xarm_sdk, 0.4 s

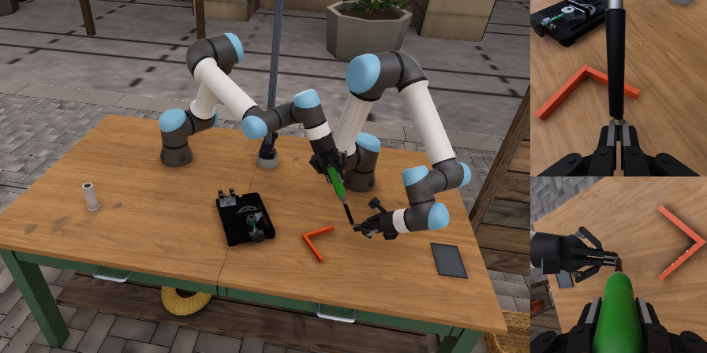R 417 294 272, 22 45 -86, -22 -84 -50, 33. L 468 405 107, -34 -71 -62, -90 43 0, 4. Camera 1505 226 1048, -79 -12 -60, -18 98 3
right.set_servo_cartesian([416.5, 294.0, 271.5, -150.1, -4.7, -17.4])
right.set_gripper_position(328)
left.set_servo_cartesian([468.2, 405.4, 106.7, 179.7, -51.5, -115.1])
left.set_gripper_position(35)

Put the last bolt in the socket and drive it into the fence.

right.set_servo_cartesian([416.3, 294.5, 273.3, -149.7, -0.3, -24.9])
right.set_gripper_position(235)
left.set_servo_cartesian([470.3, 410.9, 98.3, 179.7, -51.4, -115.1])
left.set_gripper_position(0)
